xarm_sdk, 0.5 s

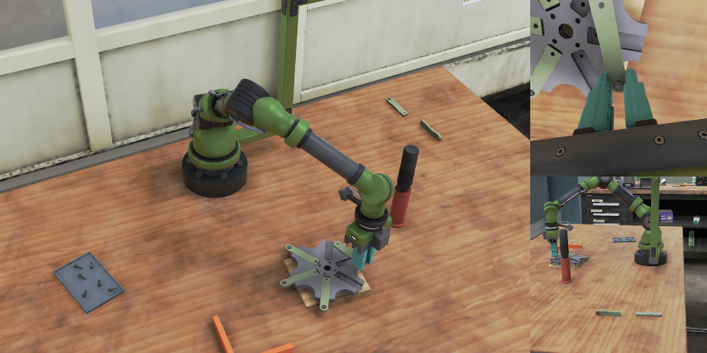R 460 154 69, -1 -1 -100, -27 96 -1, 17. Camera 1294 -541 1290, -65 35 -68, 45 89 3
arm.set_servo_cartesian([459.6, 154.4, 69.0, -179.6, -0.7, -164.2])
arm.set_gripper_position(155)

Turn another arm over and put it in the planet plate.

arm.set_servo_cartesian([517.7, 140.6, 55.9, -179.8, -0.7, -154.4])
arm.set_gripper_position(70)
